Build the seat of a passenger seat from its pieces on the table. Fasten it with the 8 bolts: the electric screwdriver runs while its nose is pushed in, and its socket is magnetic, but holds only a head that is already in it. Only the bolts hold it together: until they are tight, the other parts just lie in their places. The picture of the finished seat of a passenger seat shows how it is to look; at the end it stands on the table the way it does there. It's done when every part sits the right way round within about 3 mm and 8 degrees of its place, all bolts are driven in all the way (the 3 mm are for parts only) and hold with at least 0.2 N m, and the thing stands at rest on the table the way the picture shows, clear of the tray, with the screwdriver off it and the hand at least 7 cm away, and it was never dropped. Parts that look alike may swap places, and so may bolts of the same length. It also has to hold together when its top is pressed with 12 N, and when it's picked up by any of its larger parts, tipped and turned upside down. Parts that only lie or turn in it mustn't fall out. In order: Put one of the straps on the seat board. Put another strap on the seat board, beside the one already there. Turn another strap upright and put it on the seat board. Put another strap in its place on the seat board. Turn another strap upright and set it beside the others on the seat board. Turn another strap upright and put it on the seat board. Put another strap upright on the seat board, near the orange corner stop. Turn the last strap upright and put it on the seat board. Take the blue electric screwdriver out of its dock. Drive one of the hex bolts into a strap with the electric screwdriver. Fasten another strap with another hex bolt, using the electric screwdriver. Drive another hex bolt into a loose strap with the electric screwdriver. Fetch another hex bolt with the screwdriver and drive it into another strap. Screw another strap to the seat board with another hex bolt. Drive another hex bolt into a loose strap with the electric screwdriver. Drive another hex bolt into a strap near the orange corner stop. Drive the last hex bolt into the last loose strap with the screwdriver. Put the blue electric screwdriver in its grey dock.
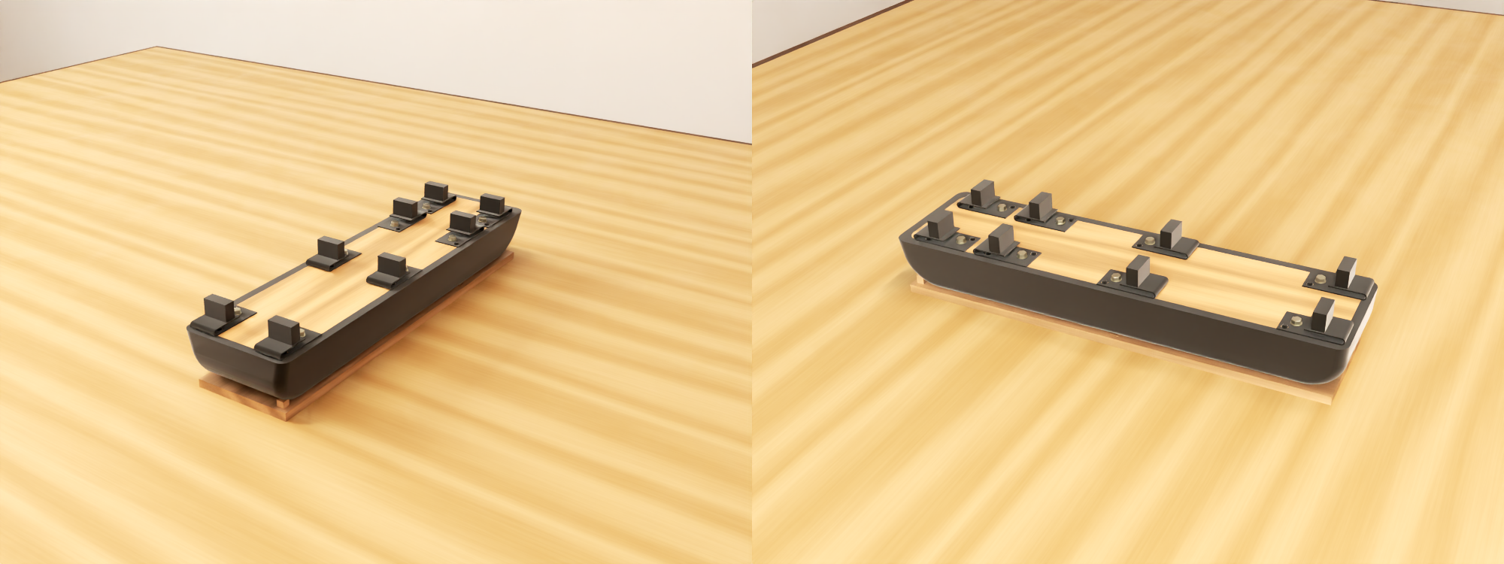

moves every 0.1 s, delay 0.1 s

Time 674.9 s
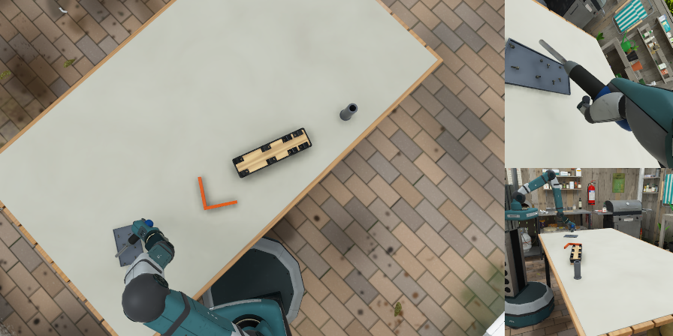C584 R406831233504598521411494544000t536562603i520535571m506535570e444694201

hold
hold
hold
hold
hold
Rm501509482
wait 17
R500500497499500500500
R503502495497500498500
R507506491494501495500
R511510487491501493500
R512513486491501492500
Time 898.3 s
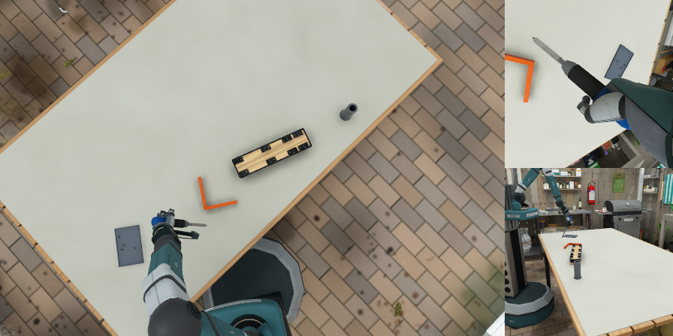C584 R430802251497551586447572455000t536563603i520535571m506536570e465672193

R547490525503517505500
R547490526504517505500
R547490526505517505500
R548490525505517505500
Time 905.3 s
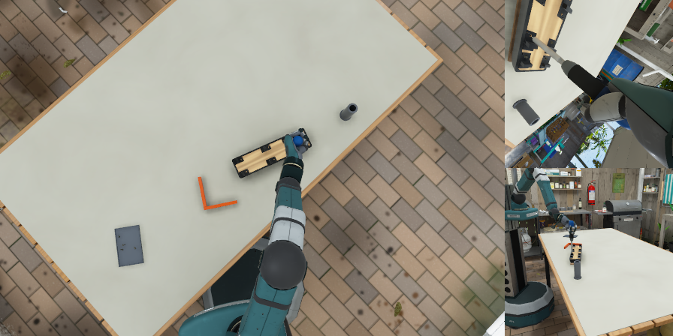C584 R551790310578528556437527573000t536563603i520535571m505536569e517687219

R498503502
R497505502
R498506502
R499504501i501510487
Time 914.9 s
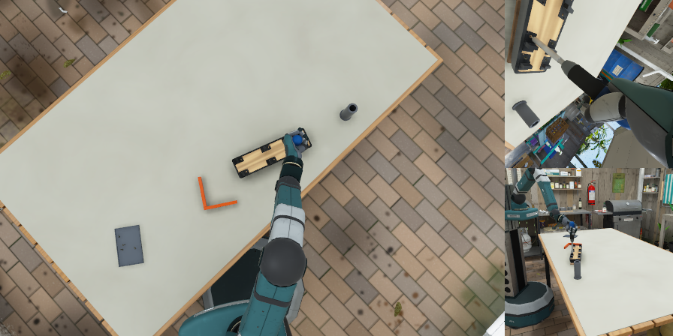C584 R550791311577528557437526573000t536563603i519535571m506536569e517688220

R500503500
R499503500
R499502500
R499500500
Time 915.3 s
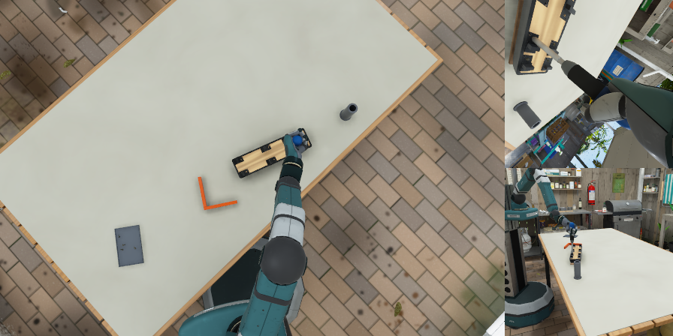C584 R551793311578528557437527573000t536563603i519535571m506536569e517689221

hold
hold
hold
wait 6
Ri502510487
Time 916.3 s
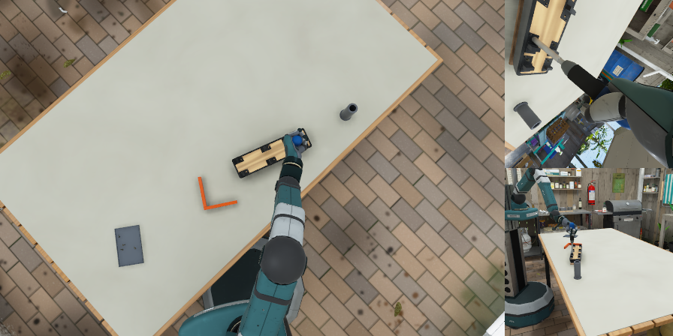C584 R550793311577528557437527573000t536563603i519535571m506536569e517690221

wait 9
Rm500509485
hold
hold
hold
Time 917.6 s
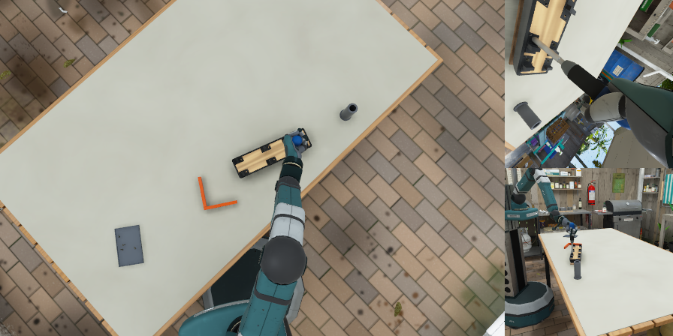C584 R551793311577528557437527573000t536563603i520535571m505536569e517690221

hold
hold
hold
hold
Rm501509485
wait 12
R500500501
Rm501509484
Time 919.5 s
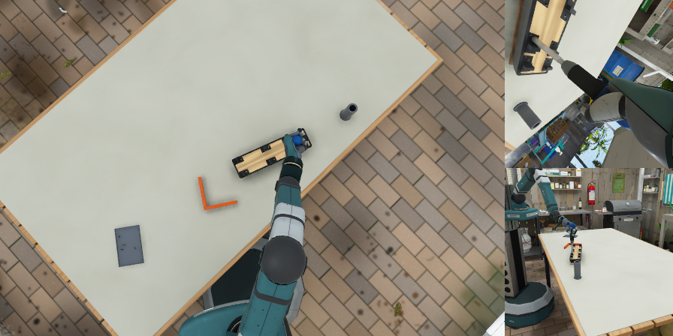C584 R551793311577528557437527573000t536563603i520535571m505536569e517690221

hold
R499501499
R496501498
R497500497
R504500500
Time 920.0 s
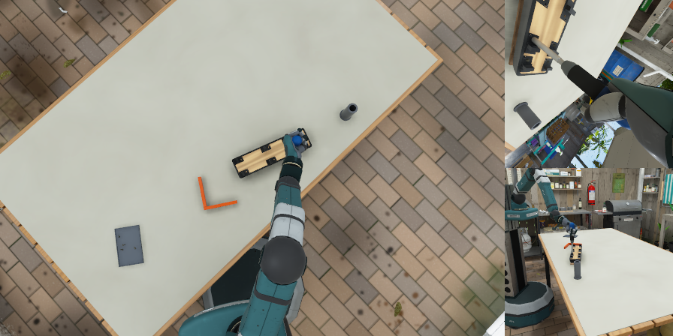C584 R550793311577528557437527573000t536563603i520535571m506536569e517690221

R506500503
R498500505
R493500503500499500500
R497500496
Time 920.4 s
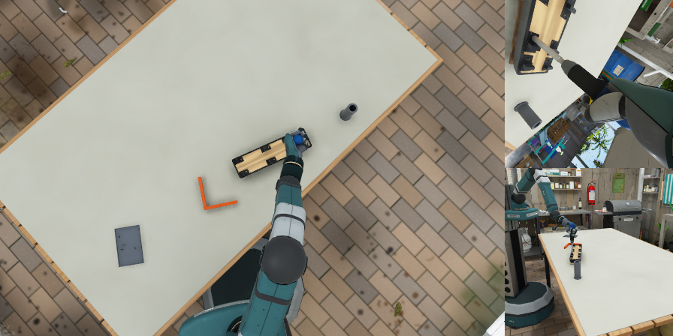C584 R551793312577529556437526573000t536563603i520535571m506536569e517690221

R503500493500501501500
R505500501
R503501508
R500501503500500500500
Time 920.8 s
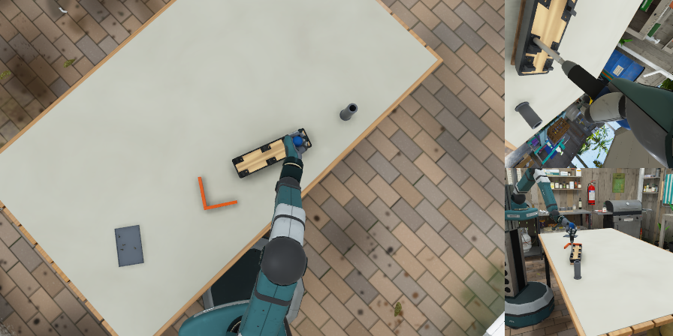C584 R551793311578529556437527573000t536563603i520535571m506536569e518690221

R498501498
R499502498
R500503500
R501504501
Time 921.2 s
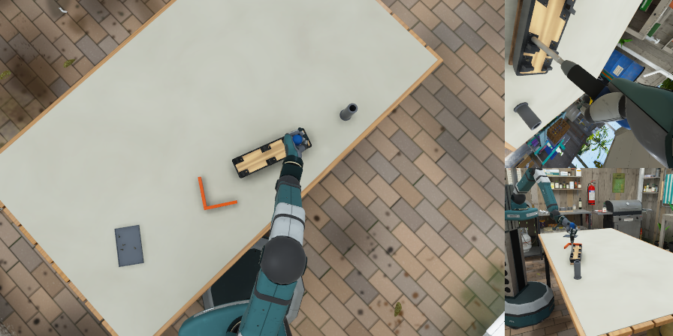C584 R551793312577529556437527573000t536563603i520535571m506536569e517690221

R501505500
R501505500
R501505500m500509485
R501505499
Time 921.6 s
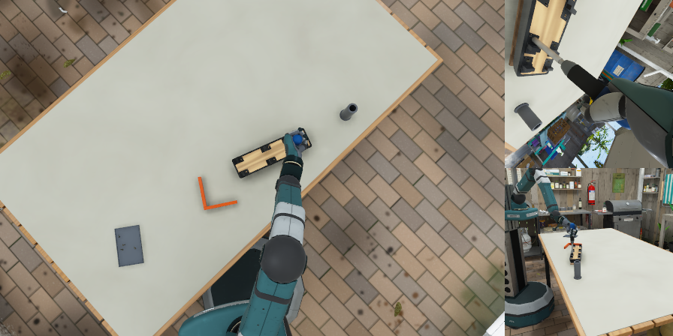C584 R551794312577529556437527573000t536563603i520535571m506536569e518691222

R501506499
hold
R501506500
hold
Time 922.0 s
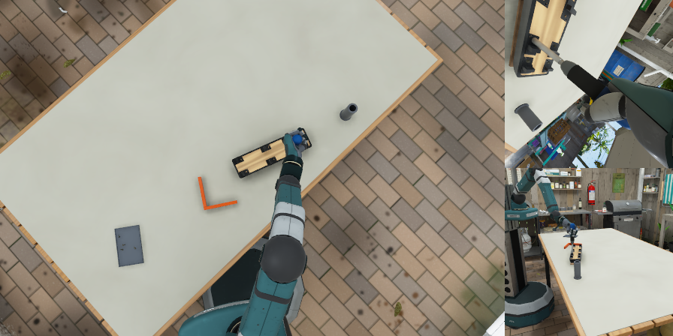C584 R551795312577530556437526573000t536563603i520535571m505536569e518691222

hold
R502506498m501509485
hold
hold
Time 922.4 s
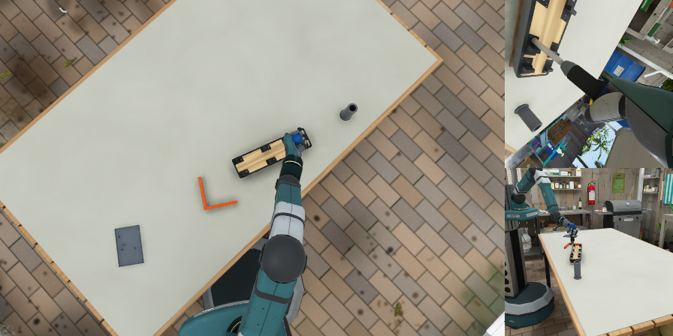C584 R551795312577530556437527573000t536563603i519535571m505536569e517691222

hold
hold
Rm502509485
R501505499
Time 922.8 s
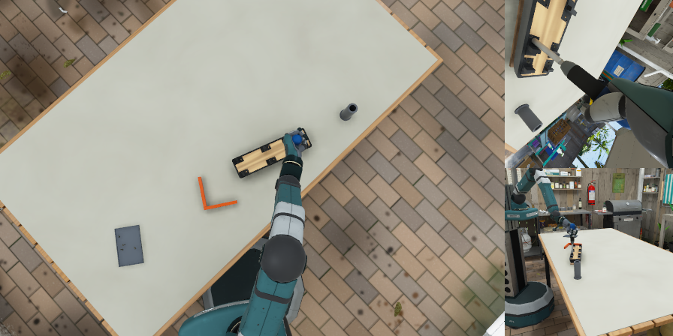C584 R551795312577530556437527573000t536563603i519535571m505536569e518691222

hold
hold
hold
R502505499
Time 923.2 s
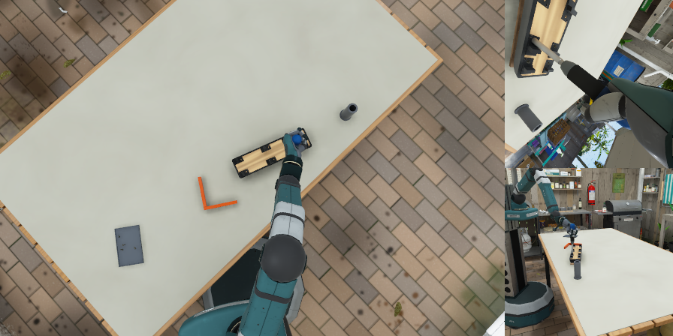C584 R550795312577529556437527573000t536563603i520535571m506536569e518691222

hold
hold
hold
hold
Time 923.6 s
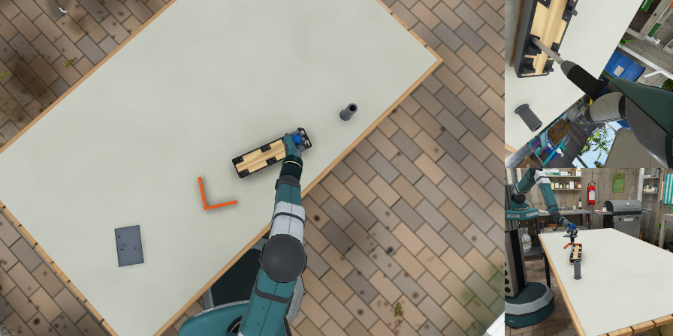C584 R551795312577529556437527573000t536563603i520535571m506536569e518691222

hold
hold
R502505499m501509484
hold
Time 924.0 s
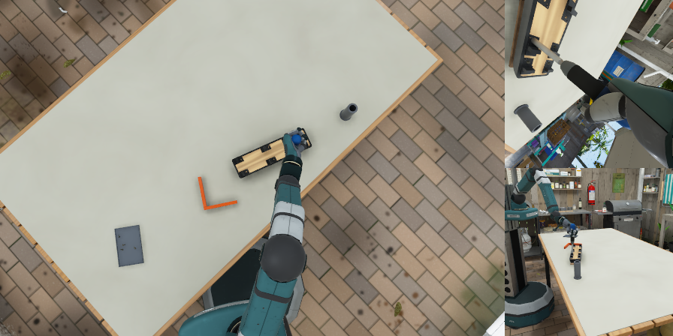C584 R550795312577529557437527573000t536563603i519535571m506536570e517691222

hold
hold
hold
hold
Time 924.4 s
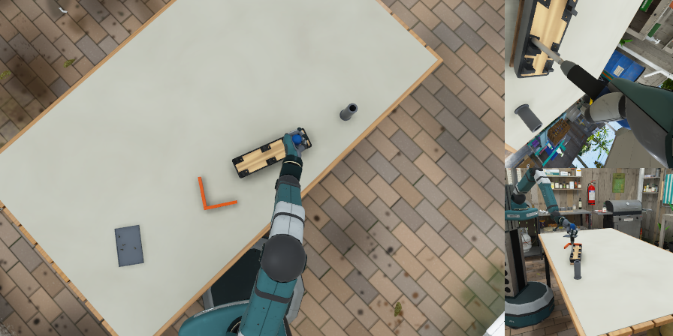C584 R551795312577529556437527573000t536563603i519535571m506536569e518691222

hold
hold
hold
hold
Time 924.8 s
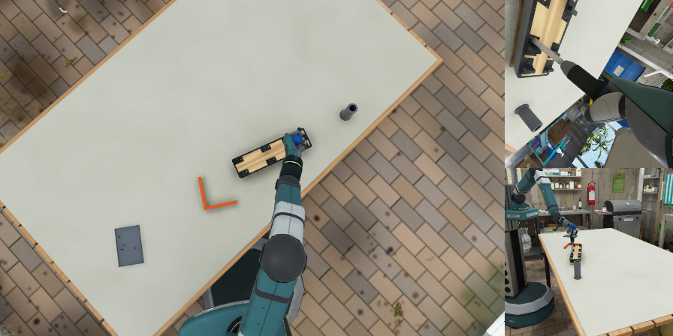C584 R551795312577530556437527573000t536563603i519535571m506536569e518691222

hold
hold
hold
R502504498
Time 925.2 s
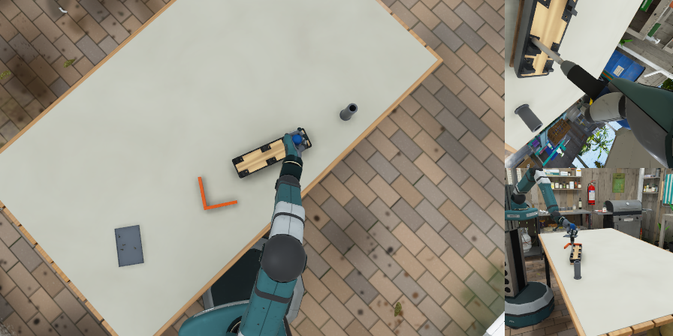C584 R551795312577530556437527573000t536563603i519535571m506536569e518691222

R502503498
R501501498502500500500m500509484
R500499497i502510486
R499498496502500499500
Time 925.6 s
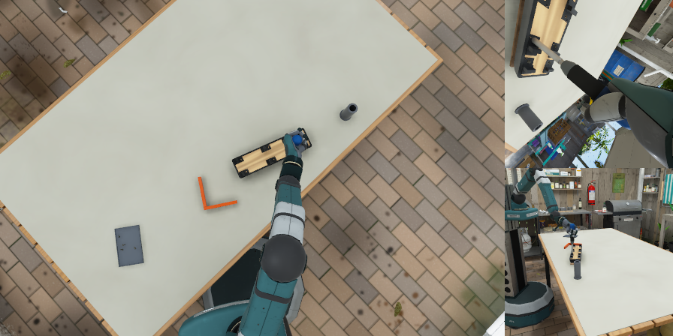C584 R551795312577529556437526573000t536563603i520535571m505536569e518691222

R497498495503499497500
R492497494503497495500
R487497495503495492500m501509484
R484496495504494490500
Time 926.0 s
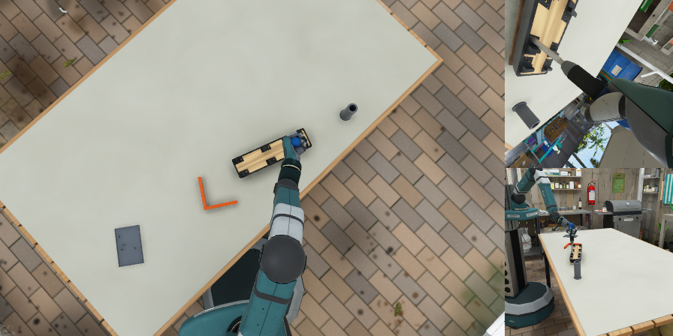C584 R549793310577525558437526573000t536563603i520535571m505536569e517690221

R482497494504494489500
R481498494504494489500
R481499495504494489500
R481500495503494489500
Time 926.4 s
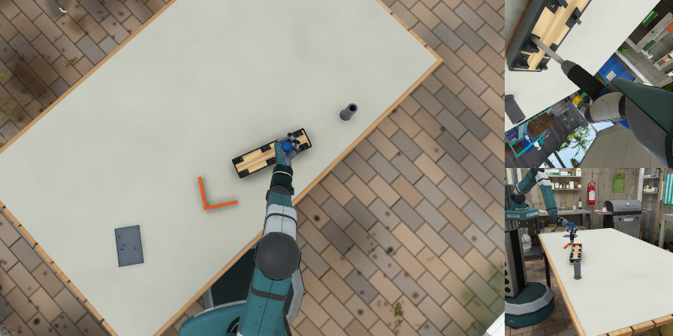C584 R542792308574508566435532569000t536563603i520535571m505536569e514692223

R482500494503494489500
R485499495502496491500
R490496497502497494500
R497491499501499498500
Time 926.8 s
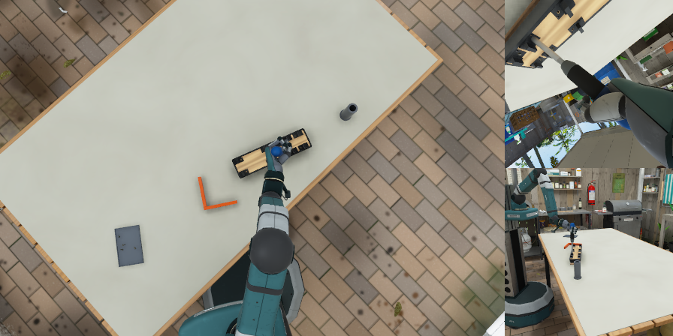C584 R534791306569494572435539565000t536563603i520535571m505536569e511694225

R504487501499501502500
R506486501498502504500
R505489501499502504500
R503493501499501503500
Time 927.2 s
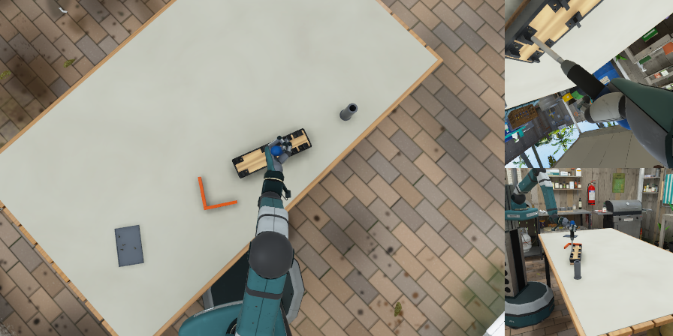C584 R534786306569494572435539565000t536563603i520535571m505536569e511691223

hold
hold
hold
hold
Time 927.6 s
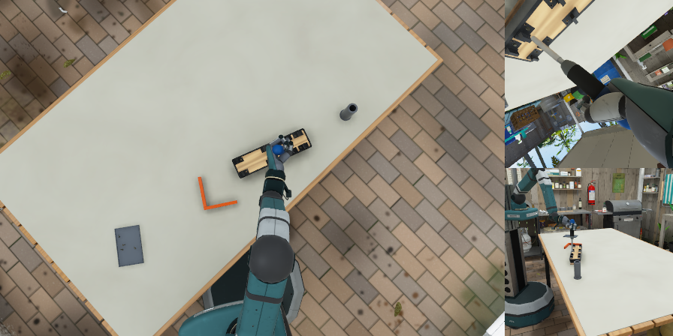C584 R535785307570496571435538566000t536563603i520535571m505536569e511689222

hold
Ri501510487m501509483
hold
hold
hold
hold
hold
hold
hold
Ri502510487
hold
hold
hold
hold
hold
hold
hold
hold
hold
hold
Rm501509484
hold
hold
hold
hold
hold
Rm500509484
hold
hold
hold
hold
Ri501510487
hold
hold
hold
Rm501509484
hold
hold
hold
hold
hold
hold
hold
Ri502510487
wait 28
R495498497
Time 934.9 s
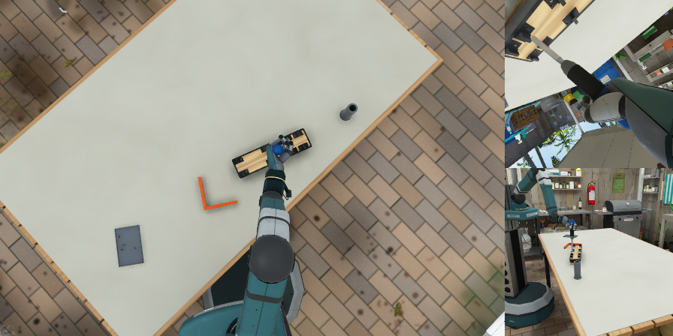C584 R535785307570496571435538566000t536563603i520535571m505536569e511689222

R489497495499498501500
R478495490499496501500
R467493484499495502500
R460490480499493503500
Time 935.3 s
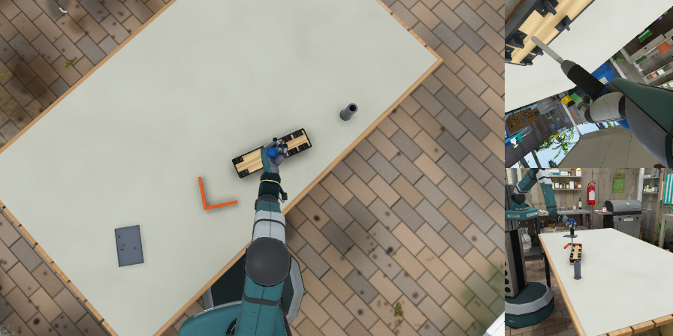C584 R528784304567497574432538563000t536563603i520535571m505536569e509687221

R455489478499492503500
R453490478498491503500
R452491478498491503500
R451491478499490503500
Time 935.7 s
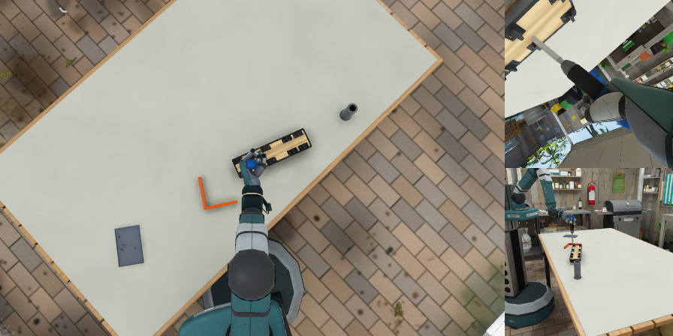C584 R509780294558501581424536554000t536563603i520535571m505536569e501680215

R451491478499490503500
R452493478498490502500
R452495478498489502500
R451498478498489503500
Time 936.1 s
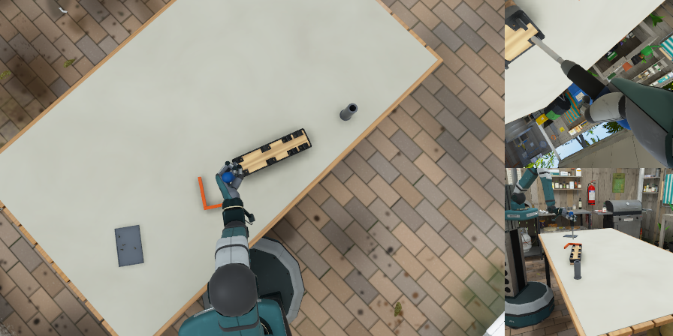C584 R489777285546505589416534541000t536563603i520535571m505536569e492675209

R451501479498489503500
R451503478497488502500
R450504477497488502500
R450503476497488502500
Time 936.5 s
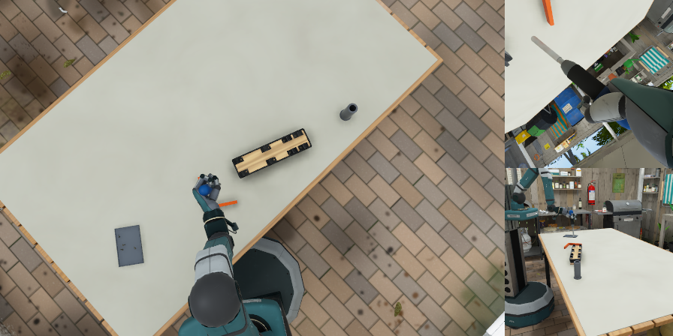C584 R468778276531509595409532526000t536563603i520535571m505536569e483673205

R450503477497488502500
R450504477497488502500
R450505477497488502500
R450505476497488502500
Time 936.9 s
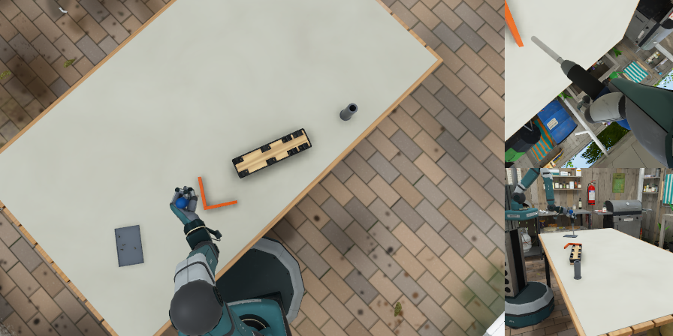C584 R447780267514513598405531509000t536563603i520535571m505536569e474673201

R450505475497488502500i501510487
R450506474497488502500
R451507475497488501500
R451510476496489501500
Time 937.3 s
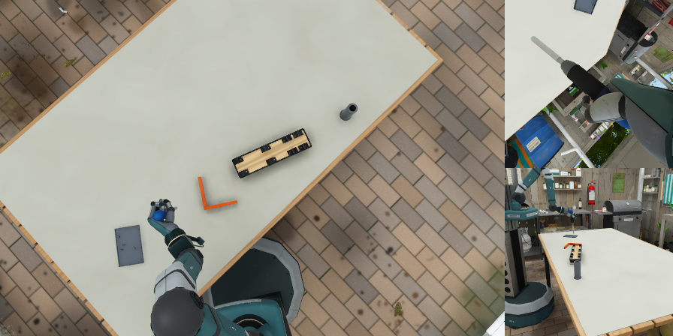C584 R427782257497516599404528492000t536563603i519535571m505536569e465674198

R452512477496489501500
R454514478497490501500
R454516479497490501500
R454516479496491501500
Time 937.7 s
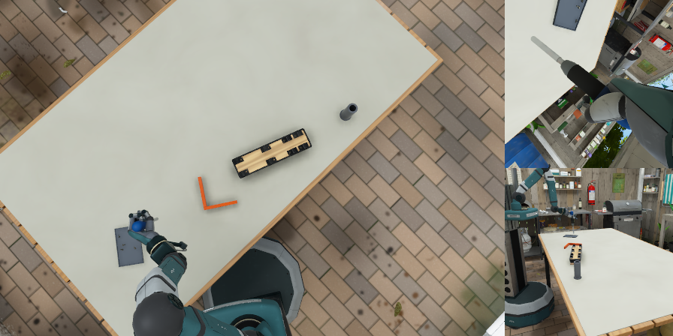C584 R407788248483519597406527478000t536563603i519535571m505536569e455678195

R454515478496491500500
R454514477497491500500
R455515478497492500500
R458515479497493500500
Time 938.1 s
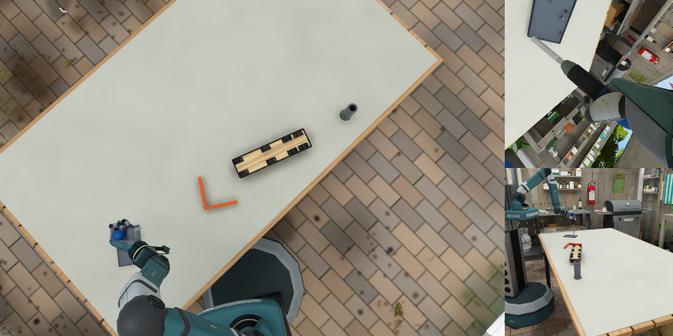C584 R388795240471523593410525465000t536563603i519535571m505536569e446684192

R463514480497493500500
R472510484497495500500
R481506488497497500500
R490502493498498500500
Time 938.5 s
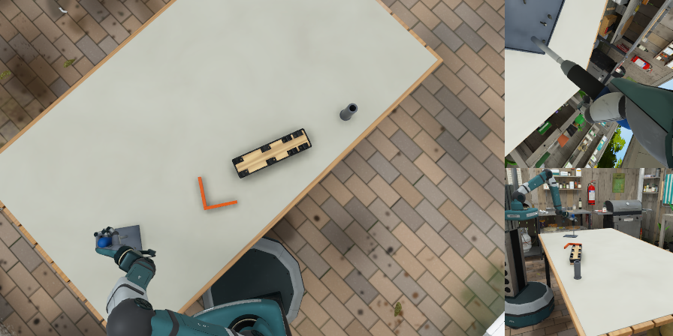C584 R374800234464526590413524458000t536563603i519535571m505536569e438690189

R496500495
hold
Ri502510487
hold
